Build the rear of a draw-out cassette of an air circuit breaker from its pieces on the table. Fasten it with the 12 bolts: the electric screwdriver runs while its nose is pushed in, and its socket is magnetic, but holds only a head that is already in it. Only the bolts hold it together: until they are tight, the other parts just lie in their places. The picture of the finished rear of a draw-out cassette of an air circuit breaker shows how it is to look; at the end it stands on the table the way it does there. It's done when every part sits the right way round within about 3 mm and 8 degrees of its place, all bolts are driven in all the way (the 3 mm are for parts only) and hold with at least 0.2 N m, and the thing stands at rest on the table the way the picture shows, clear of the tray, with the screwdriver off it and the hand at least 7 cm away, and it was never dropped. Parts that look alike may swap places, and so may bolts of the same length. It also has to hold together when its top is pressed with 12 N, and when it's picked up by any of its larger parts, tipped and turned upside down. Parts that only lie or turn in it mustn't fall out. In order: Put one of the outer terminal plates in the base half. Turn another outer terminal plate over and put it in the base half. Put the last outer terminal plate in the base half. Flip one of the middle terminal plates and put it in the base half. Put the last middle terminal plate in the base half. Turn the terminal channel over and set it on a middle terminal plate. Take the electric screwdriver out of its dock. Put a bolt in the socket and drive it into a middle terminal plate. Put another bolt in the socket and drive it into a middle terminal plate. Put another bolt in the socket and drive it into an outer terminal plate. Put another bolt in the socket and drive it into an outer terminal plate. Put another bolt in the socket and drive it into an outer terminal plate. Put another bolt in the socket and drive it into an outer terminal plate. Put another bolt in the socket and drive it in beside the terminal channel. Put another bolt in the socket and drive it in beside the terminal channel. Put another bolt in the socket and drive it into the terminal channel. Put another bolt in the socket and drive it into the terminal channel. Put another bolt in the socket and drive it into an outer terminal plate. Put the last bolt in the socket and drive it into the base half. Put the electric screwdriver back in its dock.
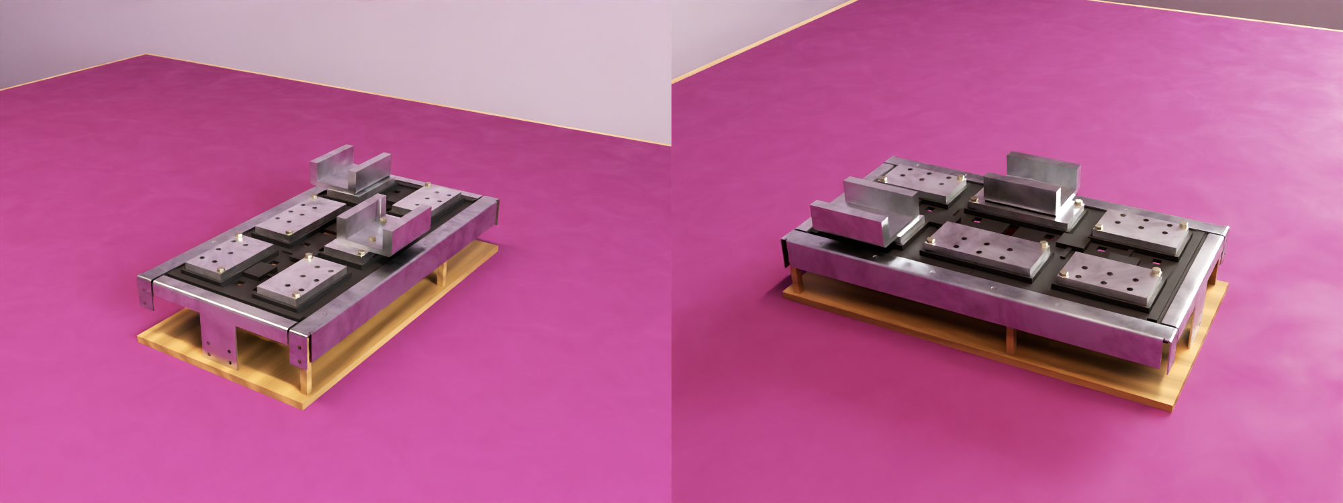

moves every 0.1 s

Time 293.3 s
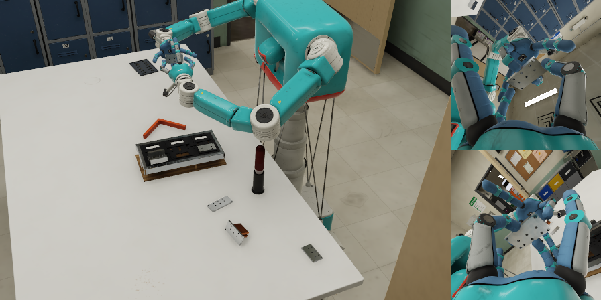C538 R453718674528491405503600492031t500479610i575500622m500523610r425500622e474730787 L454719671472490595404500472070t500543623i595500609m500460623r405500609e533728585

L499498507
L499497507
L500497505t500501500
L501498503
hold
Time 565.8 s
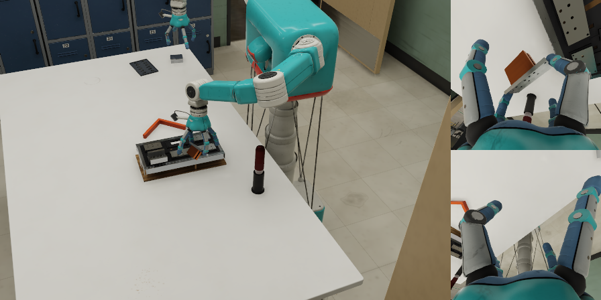C538 R451744766500600500593500538098t500444624i595500610m500556623r407500611e483665827 L476770607498598478452518586079t500549623i575500622m500457623r425500621e533693579

L488497522499530491500
L487497522499530492500e477499516
L487497522500529492500
L487496523500529491500
L488497523500530491500
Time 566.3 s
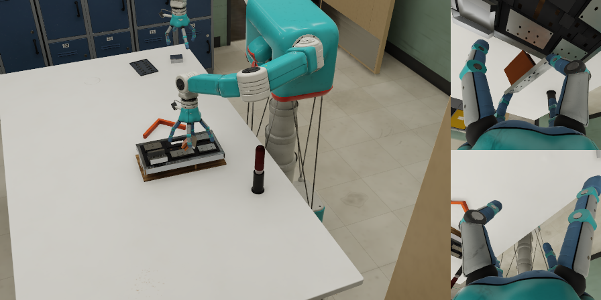C538 R451744766500600500593500538098t500444624i595500610m500556623r407500611e483665827 L469770619503597477509523597079t500549623i575500622m500457623r425500621e521694587

L487497522500530491500
L487497522501529491500
L487497522501529491500
L487498523501530491500
L488497523501530491500
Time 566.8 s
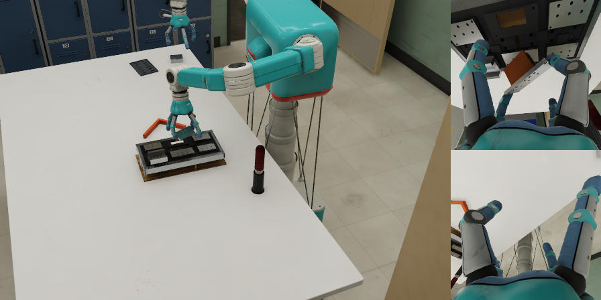C538 R451744766500600500593500538098t500444624i595500610m500556623r407500611e483665826 L462770631506597475563515576079t500549623i575500622m500457623r425500621e510696598

L488497522502529491500
L488500520502527491500
L490503518502524492500
L493507514501518494500
L496509510501512496500
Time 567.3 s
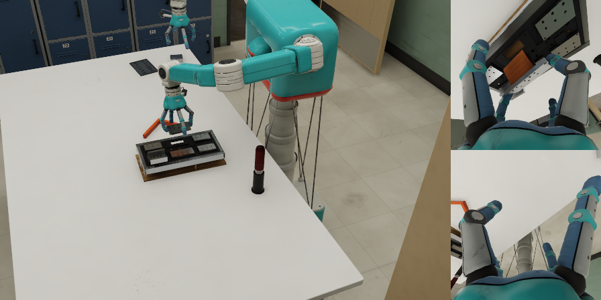C538 R451744766500600500593500538098t500444624i595500610m500556623r407500611e483665826 L456772641510596474592501540079t500549623i575500622m500457623r425500621e503699609

L498509505500507498500
L500507501500503500500
hold
hold
hold
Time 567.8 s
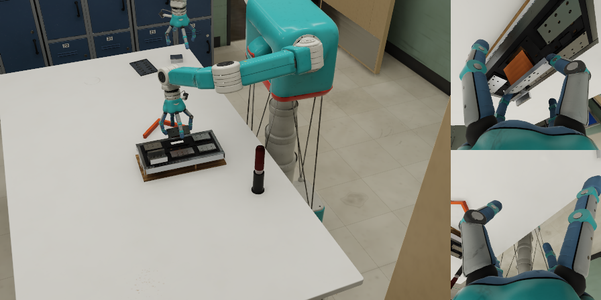C538 R451744766500600500593500538098t500444624i595500610m500556623r407500611e483665826 L455777642510596474594500533079t500549623i575500622m500457623r425500621e502702611

L501497501
hold
hold
hold
hold
hold
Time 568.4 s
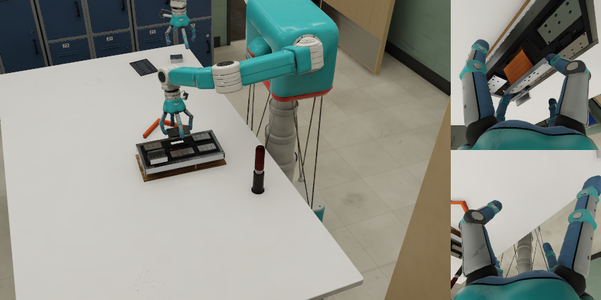C538 R451744766500600500593500538098t500444624i595500610m500556623r407500611e483665826 L455777642510596474594500533079t500549623i575500622m500457623r425500621e502702611

hold
hold
hold
hold
hold
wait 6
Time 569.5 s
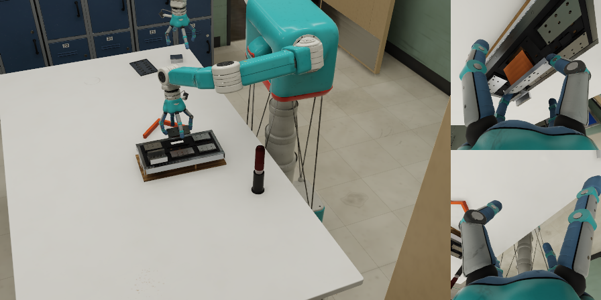C538 R451744766500600500593500538098t500444624i595500610m500556623r407500611e483665826 L455777642510596474594500534079t500549623i575500622m500457623r425500621e502702611

hold
hold
hold
hold
hold
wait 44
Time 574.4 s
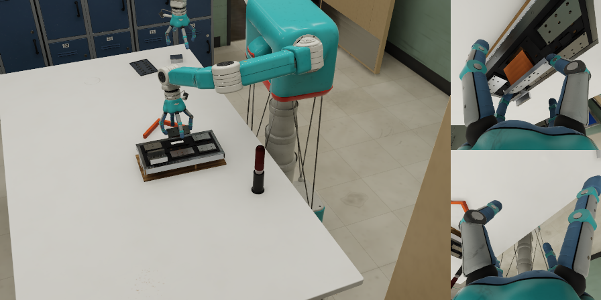C538 R451744766500600500593500538098t500444624i595500610m500556623r407500611e483665826 L455777642510596474594500534079t500549623i575500622m500457623r425500621e502702611

hold
hold
hold
hold
hold
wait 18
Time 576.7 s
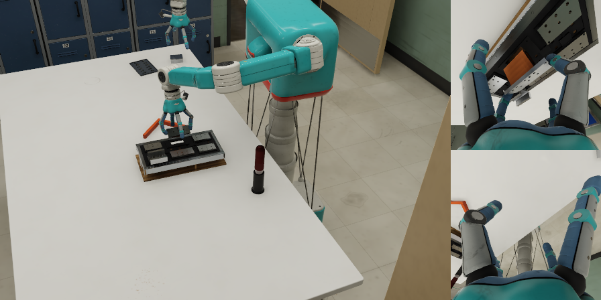C538 R451744766500600500593500538098t500444624i595500610m500556623r407500611e483665826 L455777642510596474594500534079t500549623i575500622m500457623r425500621e502702611

hold
hold
hold
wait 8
L500498501498500498500
L499499501495500497500
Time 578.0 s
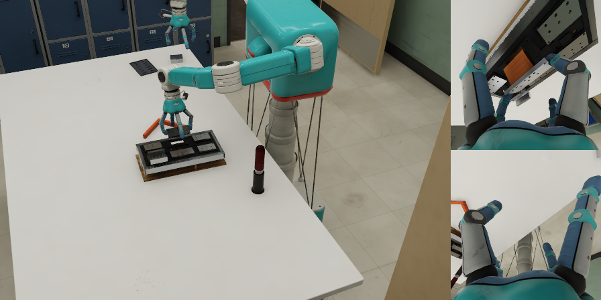C538 R451744766500600500593500538098t500444624i595500610m500556623r407500611e483665826 L455777642511596473594499534079t500549623i575500622m500457623r425500621e502702612

L499501502493501496500
L499502502492501495500
L498502501491501494500
L498501501491501494500
L498501502491501495500
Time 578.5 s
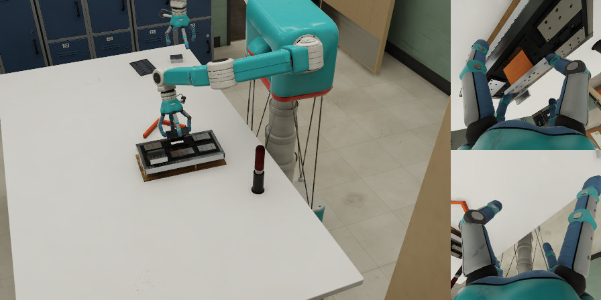C538 R451744766500600500593500538098t500444624i595500610m500556623r407500611e483665826 L454779642519589459594495533079t500549623i575500622m500457623r425500621e498705623

L499501502491501495500
L499501502494501497500
L500502501496501498500
L501502500
L501501501
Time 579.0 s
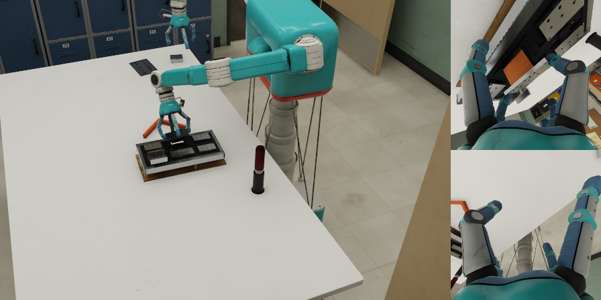C538 R451744766500600500593500538098t500444624i595500610m500556623r407500611e483665827 L453781642524583449594492532079t500549623i575500622m500457623r425500621e496709631

L501500501
L501500500
L500499499
L500498499
L500497499
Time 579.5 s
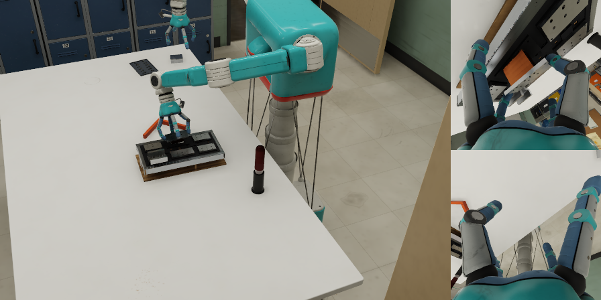C538 R451744766500600500593500538098t500444624i595500610m500556623r407500611e483665827 L453782642523583449595493532079t500549623i575500622m500457623r425500621e496709632

L500498499
L500498499499500500500
L500499500
L500499500498500501500
L500500501497500501500
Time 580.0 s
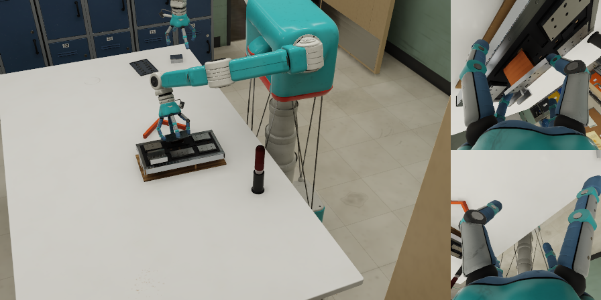C538 R451744766500600500593500538098t500444624i595500610m500556623r407500611e483665826 L453783642523582448595493532079t500550623i575500622m500457623r425500621e496710632

L500501502496500501500
L500501503496500501500
L500502504495500500500m500540485
L500498500501500500500
hold
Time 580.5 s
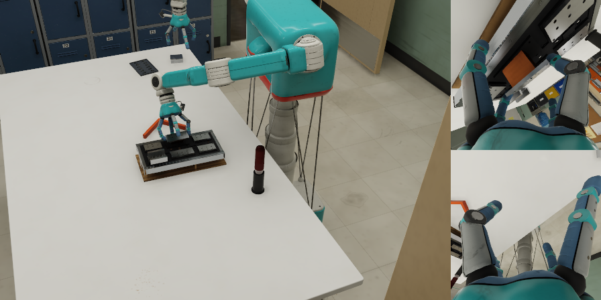C538 R452744766500600500593500538098t500444624i595500610m500556623r407500611e483665826 L453783642523579444594496533079t500550623i575500622m500457623r425500621e496711635

hold
hold
hold
hold
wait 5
L499498501
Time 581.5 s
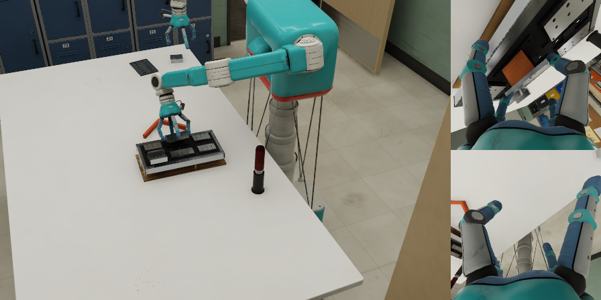C538 R451744766500600500593500538098t500444624i595500610m500556623r407500611e483665826 L453783642523580445594495532079t500550623i575500622m500457623r425500621e496710634

L499498501499500500500
L499497501
L500495501
L500493500
L500491500t500468492
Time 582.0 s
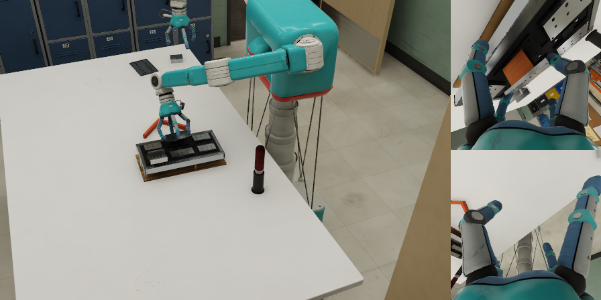C538 R451744766500600500593500538098t500444624i595500610m500556623r407500611e483665826 L453782642523580444595495532079t500550623i575500622m500457623r425500621e496710634

L500490501
L499491501
L500492501
hold
L501495501
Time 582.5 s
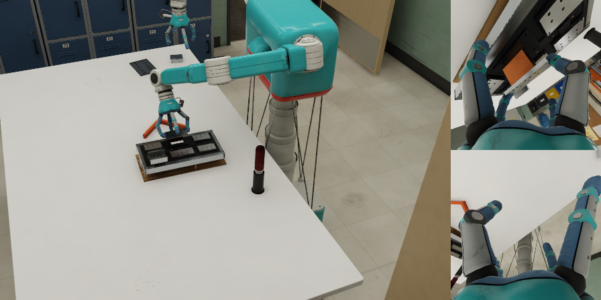C538 R451744766500600500593500538098t500444624i595500610m500556623r407500611e483665826 L453779642523580444594495532079t500550623i575500622m500457623r425500621e495708634

hold
hold
hold
hold
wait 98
L502498501
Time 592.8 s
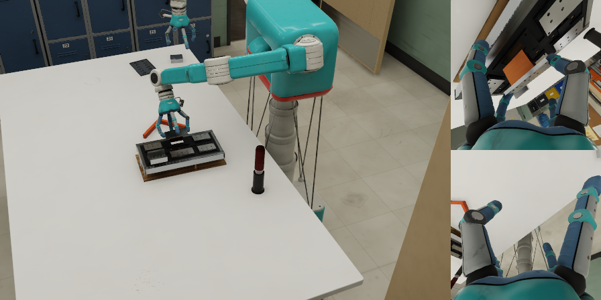C538 R451744766500600500593500538098t500444624i595500610m500556623r407500611e483665826 L453779642523580444594495532079t500550623i575500622m500457623r425500621e495708634

L502499502501500498500
L502501502
L502502502500501498500
L502501501
L501500501500500500500
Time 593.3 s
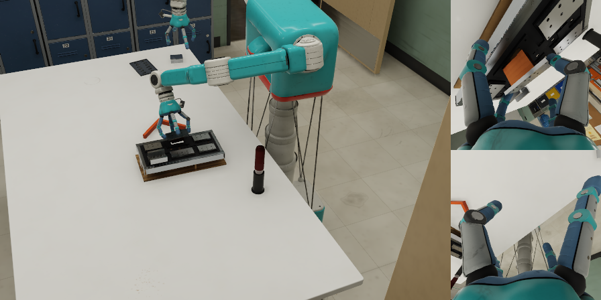C538 R451744766500600500593500538098t500444624i595500610m500556623r407500611e483665826 L453781643525579444595492532079t500550623i575500622m500457623r425500621e495710635

L500500501
L500500500
L500499499
L500498498
L500497498
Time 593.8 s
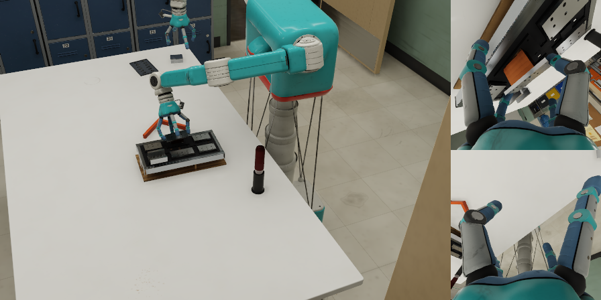C538 R451744766500600500593500538098t500444624i595500610m500556623r407500611e483665826 L453782642525579445594492532079t500550623i575500622m500457623r425500621e495711636

hold
L501498499499500500500
L501499500
L501499501498500500500
L500499502497500501500
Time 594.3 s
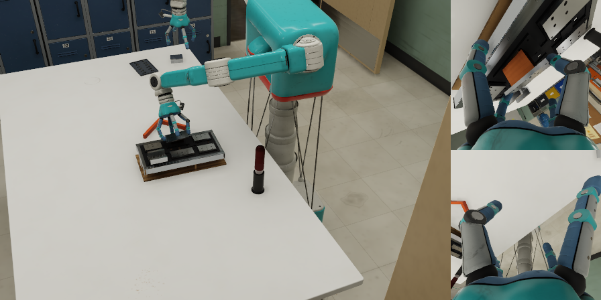C538 R451744766500600500593500538098t500444624i595500610m500556623r407500611e483665826 L453783642525578443594493532079t500550623i575500622m500457623r425500621e495711636

L500500502497500501500
L501500502496500501500
L501501503495500501500
L501501503494500500500
L501501503494500500500
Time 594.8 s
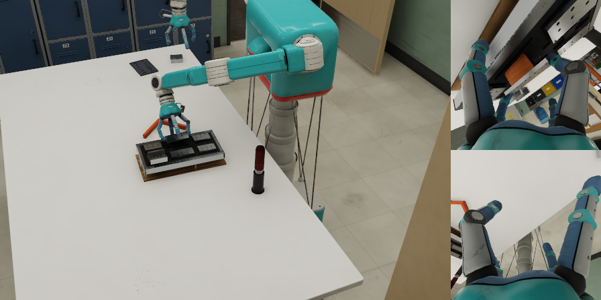C538 R451744766500600500593500538098t500444624i595500610m500556623r407500611e483665826 L453785643524573436595497532079t500550623i575500622m500457623r425500621e495714641

L502501503494500501500
L502501503496500501500
L501502501497500500500
L501503501
L501503501
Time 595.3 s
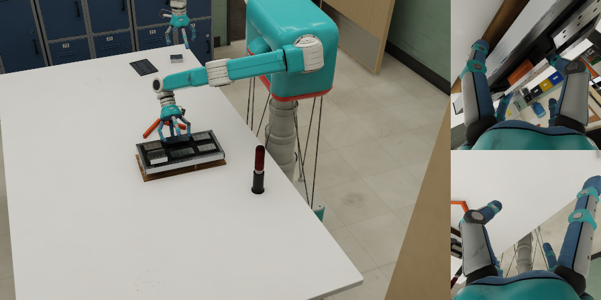C538 R451744766500600500593500538098t500444624i595500610m500556623r407500611e483665826 L453787643524569432594499533079t500550623i575500622m500457623r425500621e496717646

L501503501
L501503501
L501502501
L501501500500500501500
L501500500
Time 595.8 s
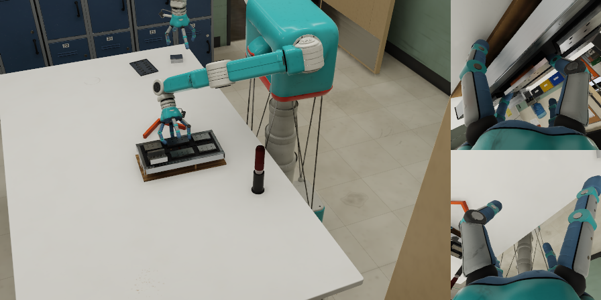C538 R451744766500600500593500538098t500444624i595500610m500556623r407500611e483665826 L453790644524570432595500533079t500550623i575500622m500457623r425500621e496719647

hold
hold
L501498500
hold
hold
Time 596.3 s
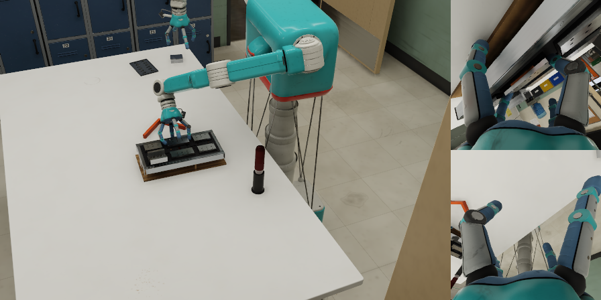C538 R451744766500600500593500538098t500444624i595500610m500556623r407500611e483665826 L453790644523570432595500533079t500550623i575500622m500457623r425500621e496719647

hold
hold
hold
hold
hold
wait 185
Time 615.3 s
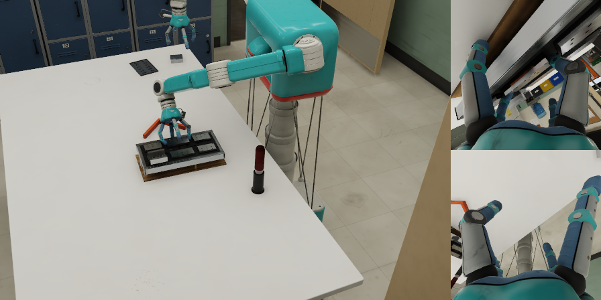C538 R451744766500600500593500538098t500444624i595500610m500556623r407500611e483665826 L453790643523570432595500533079t500550623i575500622m500457623r425500621e496719647

hold
hold
hold
hold
hold
hold
hold
hold
hold
hold
hold
hold
hold
hold
hold
hold
hold
hold
hold
hold
hold
hold
hold
hold
hold
hold
hold
hold
hold
hold
hold
hold
hold
hold
hold
hold
hold
hold
hold
hold
hold
hold
hold
hold
hold
hold
hold
hold
hold
hold
hold
hold
hold
hold
hold
hold
Lm500540486
hold
hold
Lt500469492
hold
hold
hold
Lm500541485
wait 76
L500498500
hold
hold
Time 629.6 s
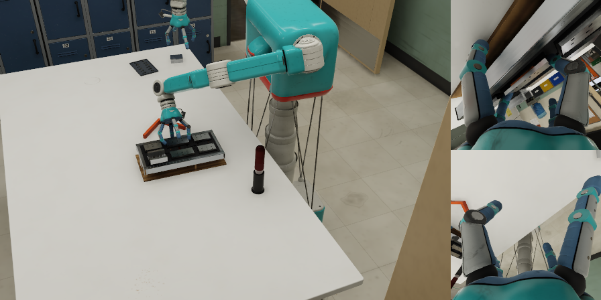C538 R451744766500600500593500538098t500444624i595500610m500556623r407500611e483665826 L453790643523570432595500533079t500549623i575500622m500457623r425500621e497719647

hold
hold
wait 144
Lt500475495m500534490
Lt500490499m500514498
Lt500501500m500499500
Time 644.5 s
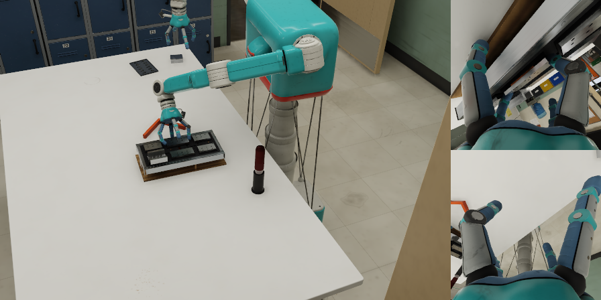C538 R451744766500600500593500538098t500444624i595500610m500556623r407500611e483665826 L453790643523570432595500533081t500550623i575500622m500456623r425500621e497720647

Lt500502500m500498500
Lt500503500m500497500
Lt500503500i501500499m500496500r499500499
Lt500503500i509500496m500491500r492500496
Lt500501500i512500494r489500494
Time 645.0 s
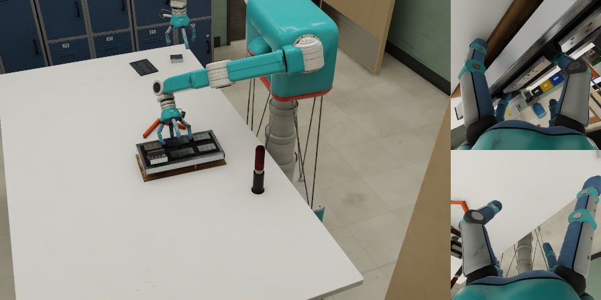C538 R451744766500600500593500538098t500444624i595500610m500556623r407500611e483665826 L453790643524570432595500533091t500554623i579500620m500450623r421500619e497719647

Lt500499500i515500491r485500492
Lt500499500i511500493r490500494
Li509500494r492500494
Li505500496r495500496
hold
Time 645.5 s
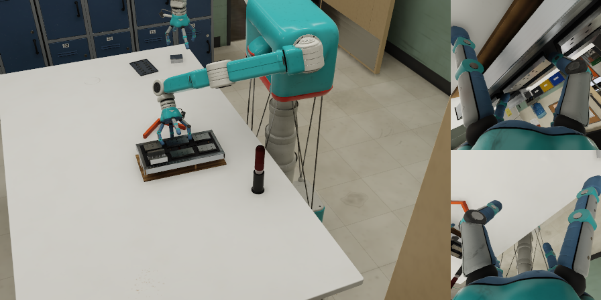C538 R451744766500600500593500538098t500444624i595500610m500556623r407500611e483665826 L453790643524570432595500533093t500553623i594500611m500447623r406500610e497719647

Li502500498
Li501500499
Lm500498500
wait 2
Li502500499
hold
Li502500498
L500497500i503500498m500498500
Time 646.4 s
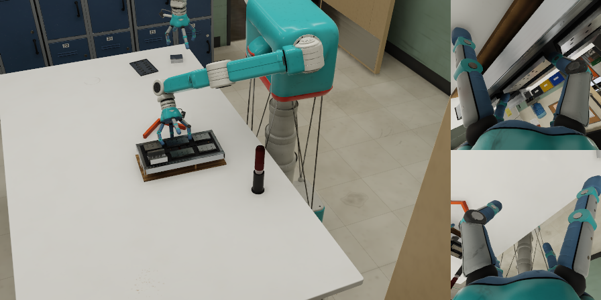C538 R451744766500600500593500538098t500444624i595500610m500556623r407500611e483665826 L453790644524570432595500533093t500553623i593500612m500447623r405500610e497719647

L500495500
L501492500
L501489500502500501500i501500499
L501487500507500503500i502500498
L502486499513500505500i503500497m500501500r499500499
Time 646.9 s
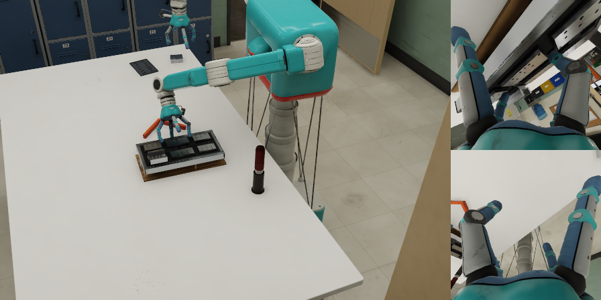C538 R451744766500600500593500538098t500444624i595500610m500556623r407500611e483665826 L453786644522573435595500533095t500553623i594500611m500445623r405500610e496715642

L502485498520500507500
L502485497525500508500
L502486497525500508500i502500498
L501488498522500508500
L501491499517499506500
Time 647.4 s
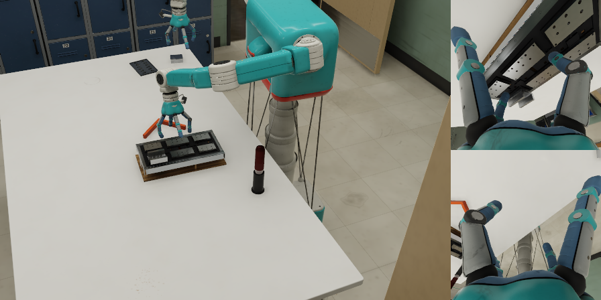C538 R451744766500600500593500538098t500444624i595500610m500556623r407500611e483665827 L453780643510595471595500532094t500553623i593500611m500446623r404500609e500704615

L501494499510499503500i502500498
L501497500505500501500
hold
Li502500498
hold
Li502500498
Li504500496
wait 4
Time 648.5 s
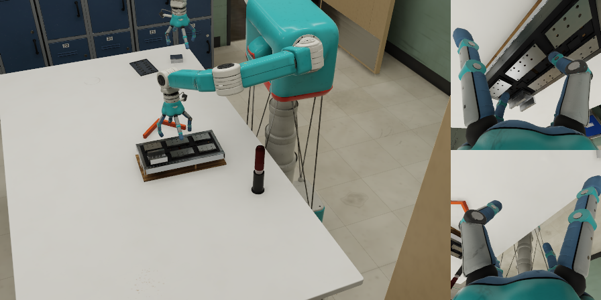C538 R451744766500600500593500538098t500444624i595500610m500556623r407500611e483665826 L453779643507598480594500533094t500553623i592500612m500446623r404500609e503704610

hold
hold
hold
hold
hold
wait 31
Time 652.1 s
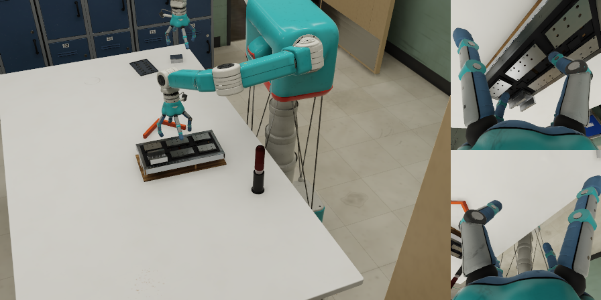C538 R451744766500600500593500538098t500444624i595500610m500556623r407500611e483665826 L453779643507598480594500533094t500553623i592500612m500446623r404500609e503704610

hold
hold
hold
hold
hold
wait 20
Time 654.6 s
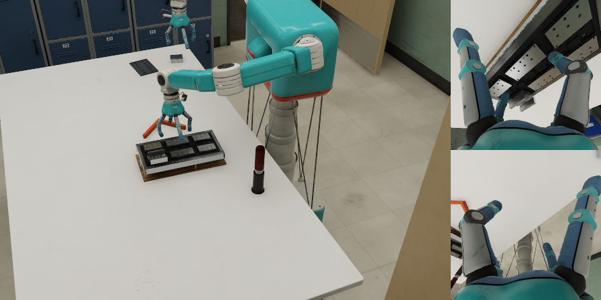C538 R451744766500600500593500538098t500444624i595500610m500556623r407500611e483665826 L453779643507598480594500533094t500553623i592500612m500446623r404500609e503704610

hold
hold
hold
hold
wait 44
R501499501
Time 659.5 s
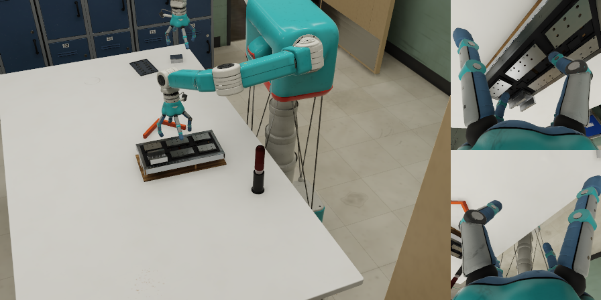C538 R451744766500600500593500538098t500444624i595500610m500556623r407500611e483665826 L453779643507598480594500533094t500553623i592500612m500446623r404500609e503704610

R500501504500503500500 L501496500
R500503509500506500500 L500493500
R498507518500512500500 L501488500
R497512526500518500500m500499500 L503484499500499501500
R496517534500523500500t500504500i501500499m500495500r497500498 L508480496501495502500
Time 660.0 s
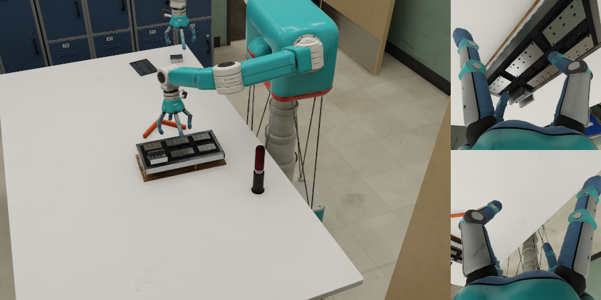C538 R450748774500600500598500521098t500444624i595500610m500556623r407500611e486667831 L454775643507598480594500533094t500553623i592500612m500446623r404500609e503701609

R494519540500527500500t500508500i499500501m500489500r499500500 L514477492501491502500
R495521542500530500500t500512500i496500503m500483500r503500502 L520475488502487503500
R495521541500530501500t500498500i503500497m500503500r498500498 L526475485503483504500
R495521542501529501500i503500497 L531475482503480504500
R495520543501529500500t500496499m500507499r493500494 L534475481503479504500
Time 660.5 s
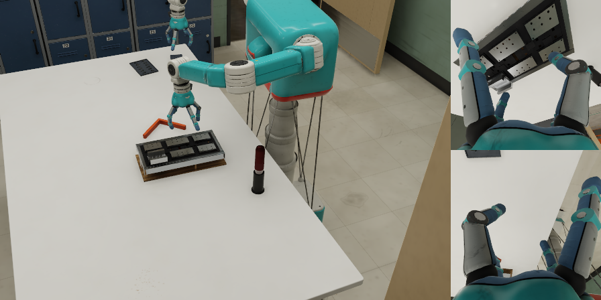C538 R447760796500600500594500467088t500449624i594500610m500550624r408500612e494674841 L465763636505599486582504557094t500553623i592500612m500446623r404500609e514693595

R496521544500530500500t500497499m500504499 L534475482504479504500
R495522543500530500500t500499500i501500499r497500497 L534474483504478504500
R495522543500529500500r499500499 L535474483504478503500
R495521542500529500500m500501500 L535475483504479503500
R495521542501529501500 L531477485504481502500
